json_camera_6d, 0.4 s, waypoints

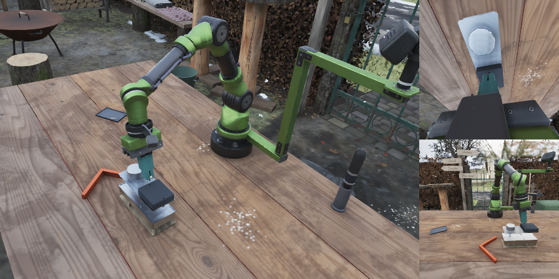R -170 94 903, 7 90 42, 76 -32 57, 2. Camera 756, 7 -82 -56
{"arm": {"position": [-0.170, 0.094, 0.903], "rotation": [-0.651, -0.276, 0.707, 0.756, -0.324, 0.569], "gripper": 0.002}}

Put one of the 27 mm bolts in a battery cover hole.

{"arm": {"position": [-0.171, 0.101, 0.907], "rotation": [-0.651, -0.276, 0.707, 0.756, -0.324, 0.569], "gripper": 0.000}}
